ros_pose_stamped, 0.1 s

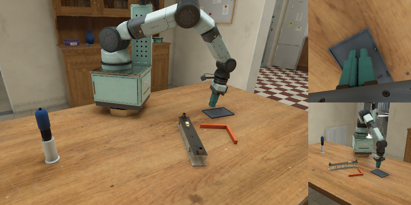R -87 476 56, 3 -17 -99, -96 -26 2, 6. Camera 911 387 472, -89 -21 -40, -24 97 2
pose: {position: {x: -0.0871, y: 0.4763, z: 0.0555}, orientation: {x: 0.792, y: -0.604, z: 0.062, w: 0.058}}
gripper: {position: 0.0062}

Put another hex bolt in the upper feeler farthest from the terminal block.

pose: {position: {x: -0.0558, y: 0.4539, z: 0.0703}, orientation: {x: 0.733, y: -0.668, z: 0.076, w: 0.105}}
gripper: {position: 0.0000}
